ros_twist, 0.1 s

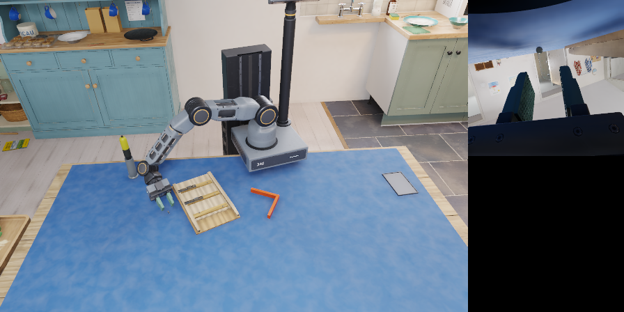R 273 -507 46, 86 25 -45, -28 96 0, 34. Base. Camera 1340 -518 1085, -76 22 -61, 30 95 -3

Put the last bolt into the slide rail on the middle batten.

twist: {linear: {x: 0.000, y: 0.001, z: -0.026}, angular: {x: 0.00, y: 0.00, z: -0.05}}
gripper: {position: 0.015}
cmd_vel: {linear: {x: 0.000, y: 0.000}, angular: {z: 0.00}}
